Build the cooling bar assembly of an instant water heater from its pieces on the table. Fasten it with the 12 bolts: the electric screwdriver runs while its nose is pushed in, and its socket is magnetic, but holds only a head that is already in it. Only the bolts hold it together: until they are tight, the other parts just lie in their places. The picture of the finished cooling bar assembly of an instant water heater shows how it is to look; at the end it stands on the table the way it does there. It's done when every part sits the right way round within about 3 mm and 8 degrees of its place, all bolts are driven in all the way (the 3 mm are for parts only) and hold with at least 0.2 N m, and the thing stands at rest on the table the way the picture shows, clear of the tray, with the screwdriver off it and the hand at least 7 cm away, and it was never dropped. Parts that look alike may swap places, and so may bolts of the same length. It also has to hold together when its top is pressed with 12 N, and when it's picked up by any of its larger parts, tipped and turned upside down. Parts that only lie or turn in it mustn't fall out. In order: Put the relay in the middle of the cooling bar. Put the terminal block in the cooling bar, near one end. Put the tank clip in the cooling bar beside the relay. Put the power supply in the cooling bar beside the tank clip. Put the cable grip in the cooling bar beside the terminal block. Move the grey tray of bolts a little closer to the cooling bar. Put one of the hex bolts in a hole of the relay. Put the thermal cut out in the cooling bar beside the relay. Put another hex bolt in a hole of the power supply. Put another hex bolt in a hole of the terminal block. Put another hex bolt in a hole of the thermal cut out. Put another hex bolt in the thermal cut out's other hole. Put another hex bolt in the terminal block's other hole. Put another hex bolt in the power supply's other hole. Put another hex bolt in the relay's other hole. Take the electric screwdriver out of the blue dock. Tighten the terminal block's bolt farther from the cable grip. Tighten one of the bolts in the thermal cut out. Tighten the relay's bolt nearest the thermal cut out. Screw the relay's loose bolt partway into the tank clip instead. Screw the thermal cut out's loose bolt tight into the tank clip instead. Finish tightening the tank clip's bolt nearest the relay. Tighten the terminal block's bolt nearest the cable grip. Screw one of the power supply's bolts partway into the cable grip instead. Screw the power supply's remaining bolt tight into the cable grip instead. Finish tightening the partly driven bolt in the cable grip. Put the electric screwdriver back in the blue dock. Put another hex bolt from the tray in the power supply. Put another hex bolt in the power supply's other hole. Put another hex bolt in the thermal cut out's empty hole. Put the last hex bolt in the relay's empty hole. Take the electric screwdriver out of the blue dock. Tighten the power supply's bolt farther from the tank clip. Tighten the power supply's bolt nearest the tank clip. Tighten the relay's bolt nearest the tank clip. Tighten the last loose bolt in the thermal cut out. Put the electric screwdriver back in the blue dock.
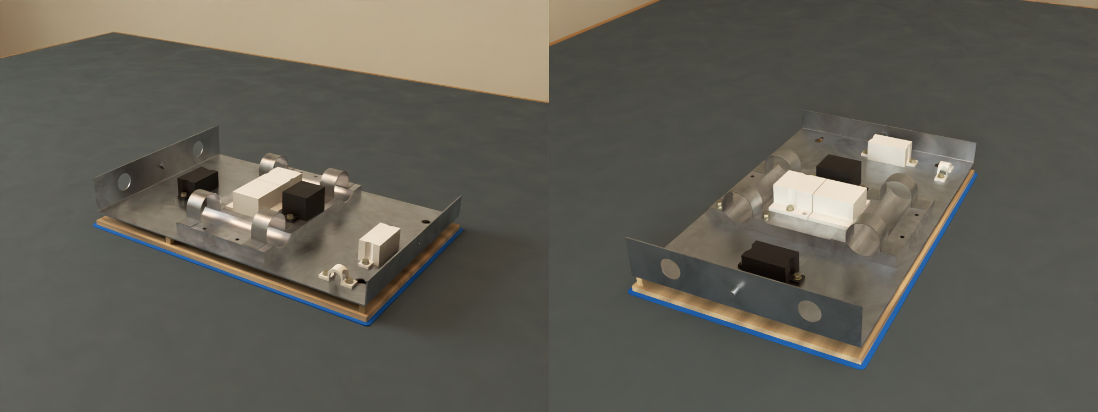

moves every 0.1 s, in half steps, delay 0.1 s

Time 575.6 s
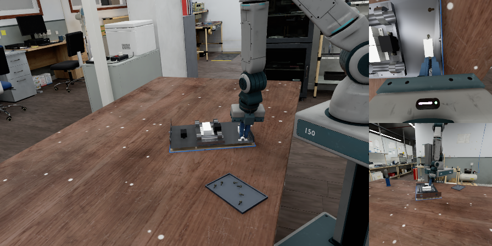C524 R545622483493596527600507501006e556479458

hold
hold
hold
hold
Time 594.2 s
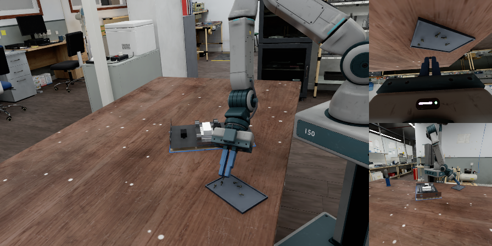C524 R516614411468570436590501456006e552492476

R473498571534488490500e509454443
R471496571536486490500
R473494571536486490500
R475494573536486490500
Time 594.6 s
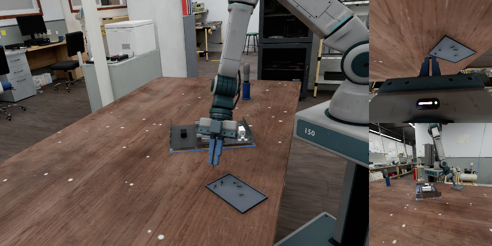C524 R510614426479585453594504465006e555483467

R479496573534486490500
R479498573534486490500
R476498575535486488500
R474498577535486486500
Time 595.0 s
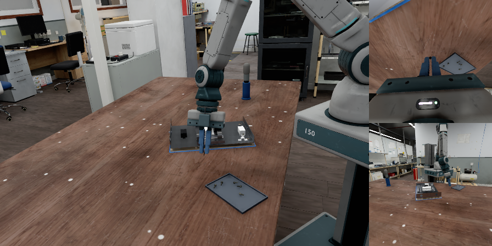C524 R505613442488596473597506476006e553479448

R474500575535486486500
R474500579533484486500
R472498583533484486500
R472498589535486488500
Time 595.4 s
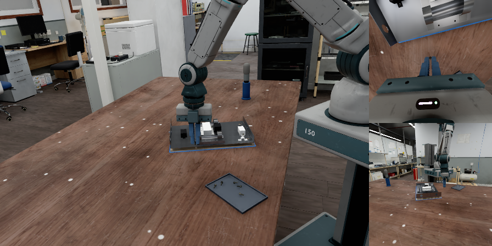C524 R498612458498600497599502488006e548484435

R470498594534486492500
R472502587530488495500
R477508571522490497500
R484516549516494499500
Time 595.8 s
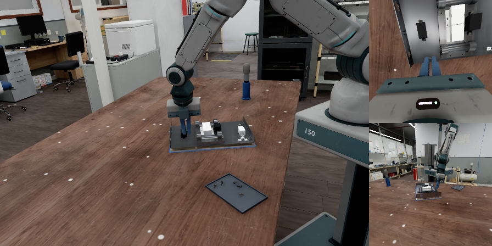C524 R492612477503598521600498497006e541492429

R492524532510496500500
R497528520
R499526512502498500500
R500520506
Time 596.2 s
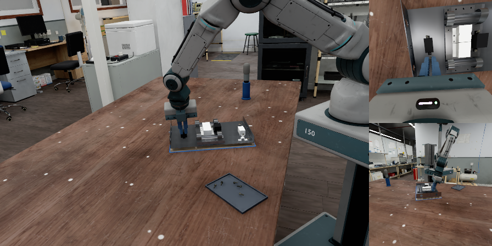C524 R489616485503596528600497501006e537498430

hold
R502502500
R502500500
hold
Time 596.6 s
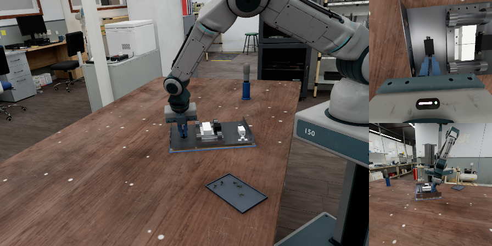C524 R489619486503596529600497501006e536500430

hold
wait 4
R500504502
R498508504
R498508504
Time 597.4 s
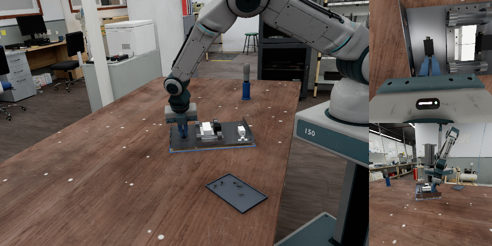C524 R489619486503596529600497501006e536500430

R500506502
R500506500
hold
hold
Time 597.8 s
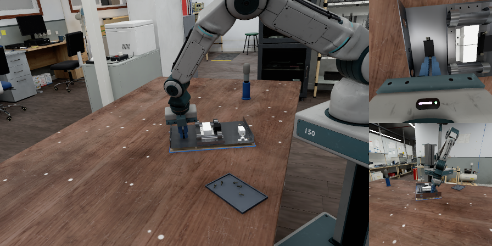C524 R489621487503596529600497501006e535501431

R498500500
hold
R500502500
hold
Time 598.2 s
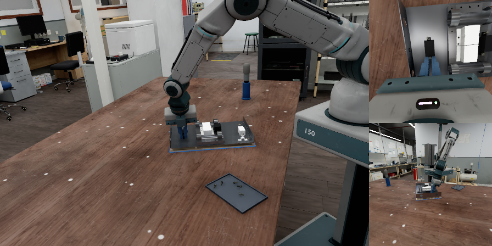C524 R489621487503596529600497501006e535502431

R502502498
R500504500
R500506500
hold
